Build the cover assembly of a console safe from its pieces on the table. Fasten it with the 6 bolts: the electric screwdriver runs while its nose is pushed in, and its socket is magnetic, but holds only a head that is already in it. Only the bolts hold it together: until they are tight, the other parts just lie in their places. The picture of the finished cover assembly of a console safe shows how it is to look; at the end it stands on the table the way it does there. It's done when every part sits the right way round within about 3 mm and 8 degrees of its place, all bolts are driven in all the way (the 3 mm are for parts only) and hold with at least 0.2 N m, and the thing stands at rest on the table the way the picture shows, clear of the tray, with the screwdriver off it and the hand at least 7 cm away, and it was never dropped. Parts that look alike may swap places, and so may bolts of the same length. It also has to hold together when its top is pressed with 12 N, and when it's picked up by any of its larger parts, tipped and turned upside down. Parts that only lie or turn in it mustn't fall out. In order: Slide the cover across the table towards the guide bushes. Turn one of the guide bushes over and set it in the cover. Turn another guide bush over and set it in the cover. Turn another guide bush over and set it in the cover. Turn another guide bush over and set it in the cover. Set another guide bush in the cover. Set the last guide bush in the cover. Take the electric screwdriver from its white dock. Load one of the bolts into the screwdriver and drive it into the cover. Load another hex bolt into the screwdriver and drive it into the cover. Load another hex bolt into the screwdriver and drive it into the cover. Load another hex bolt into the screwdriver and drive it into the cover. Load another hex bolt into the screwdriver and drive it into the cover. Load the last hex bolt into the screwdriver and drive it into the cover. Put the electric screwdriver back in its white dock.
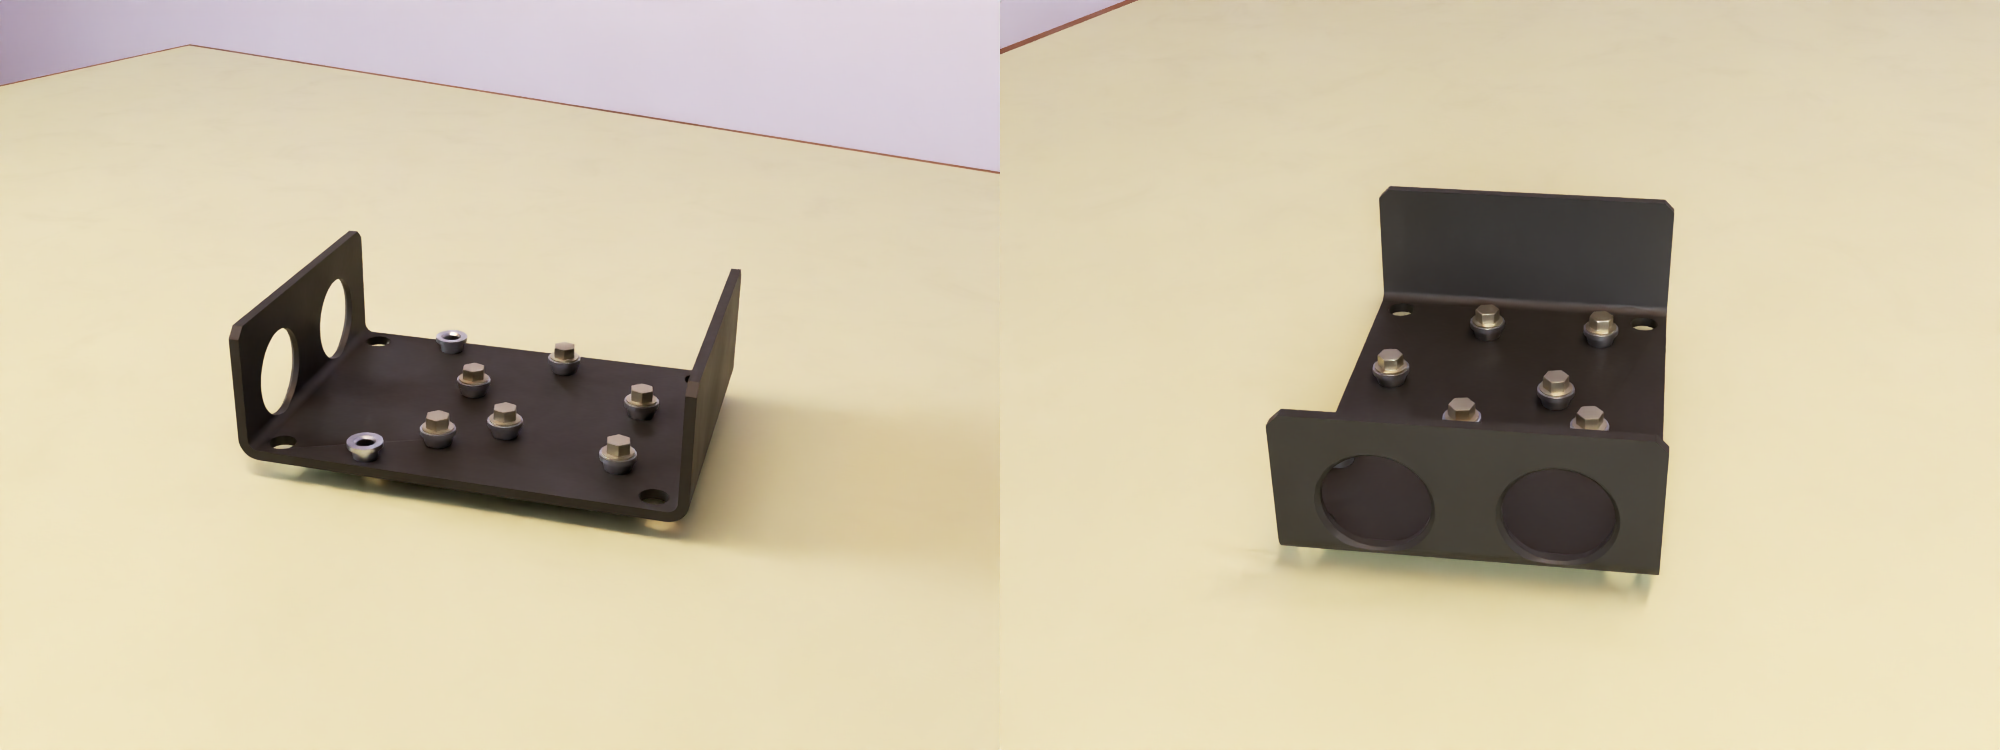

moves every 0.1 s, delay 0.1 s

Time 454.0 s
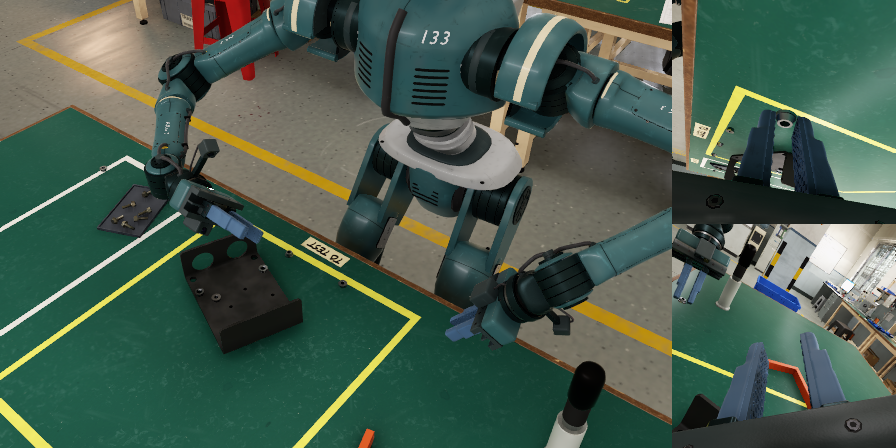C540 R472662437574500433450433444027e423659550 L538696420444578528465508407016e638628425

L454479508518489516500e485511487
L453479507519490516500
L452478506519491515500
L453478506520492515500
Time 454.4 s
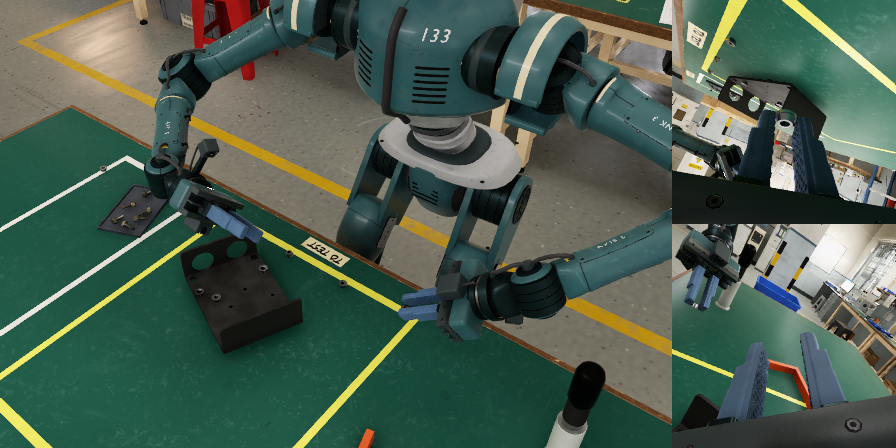C540 R472662437574500433450433444027e424658550 L521688423425556535474524406015e632632421

L454476506521493515500
L455476506521495515500
L457477505521496515500e472535495
L459478505522497515500
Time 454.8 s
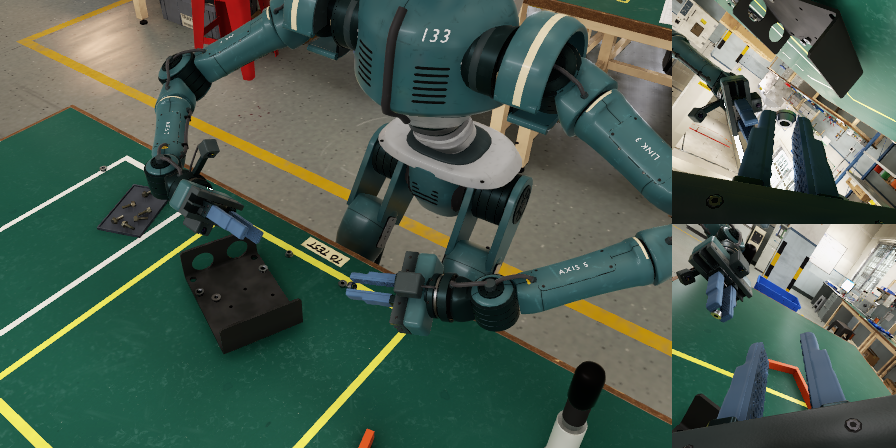C540 R472662437574500433450433444027e423658550 L498677425411522541474550417015e618648416

L459479505522498515500
R500500500 L459479505522499515500
L463480506520500514500
L469482506517500512500
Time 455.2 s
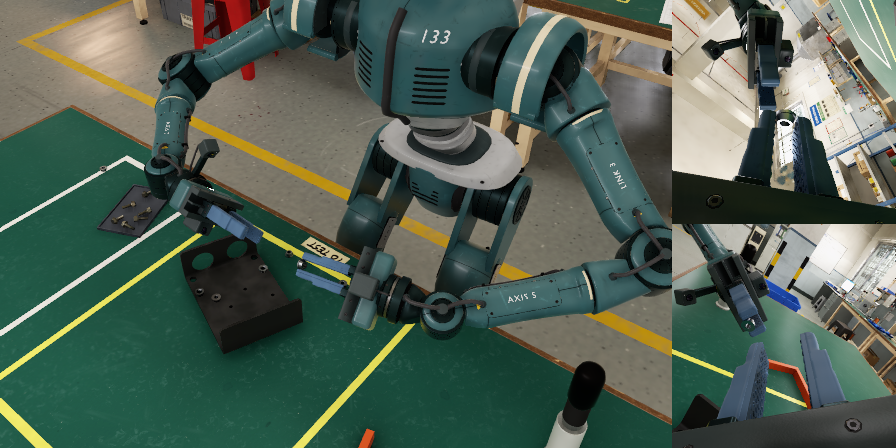C540 R472662437574501433450433444027e423658550 L480668427409488541463567436015e603666419

L477485504513500509500
L484490502509500506500
L491495500505500503500
hold
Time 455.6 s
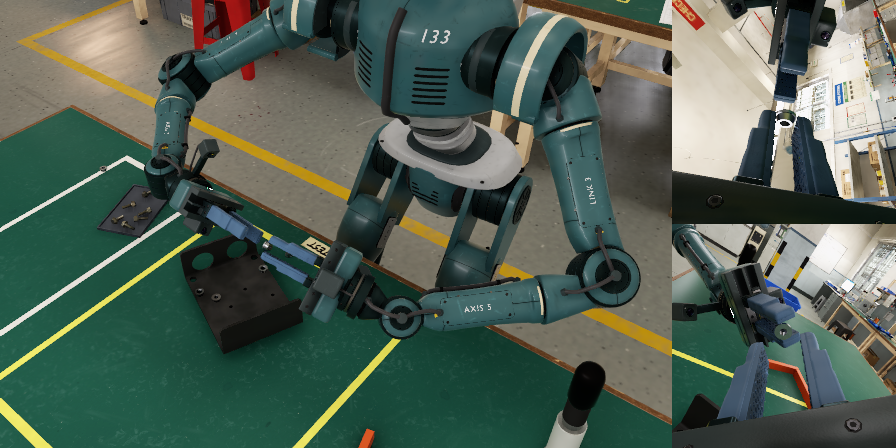C540 R472662437574500433450433444027e423658550 L471663429412470537454572449015e594673422

hold
hold
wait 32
R501500499
R503500497
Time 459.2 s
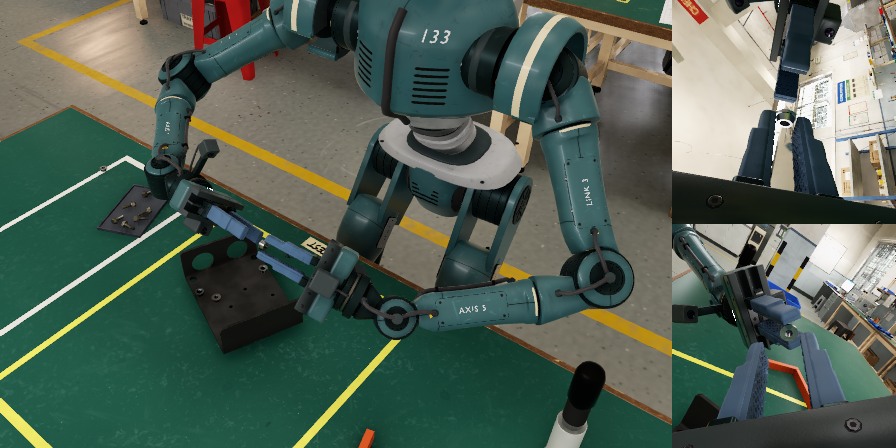C540 R472662436574500433450433444027e423658550 L471663429412470537454573449015e594673422

R505500493
R506499491
R507499490
R508499491
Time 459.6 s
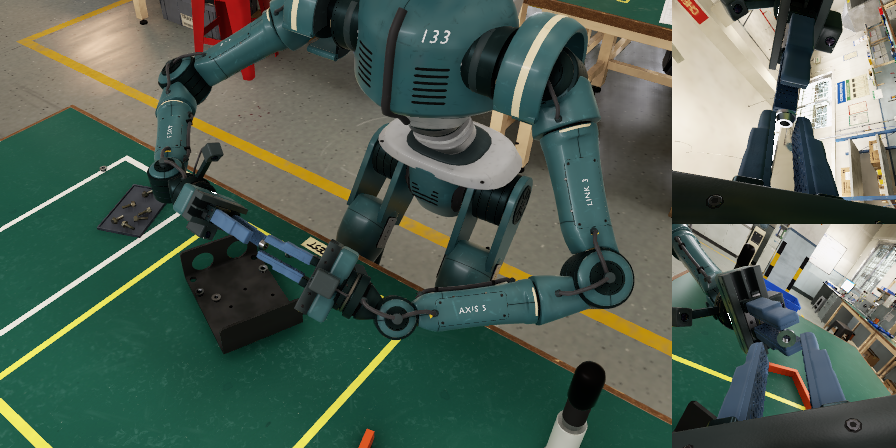C540 R474662433574500433450433444027e424659546 L471663429412470537454573449015e594673422

R506499493
R504500495
R503501497
R502500498
